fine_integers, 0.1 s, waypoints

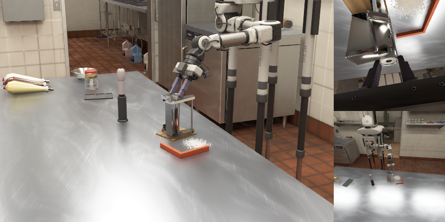R 711 468 185, 57 22 -79, -31 95 3, 38. Base. Camera 1357 2042 648, -34 -89 -30, -93 36 -1
71085,46777,18482,-3841,24674,1764,3792,0,0,0

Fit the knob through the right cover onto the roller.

71111,46741,18404,-3886,25109,1734,2792,-66,49,0
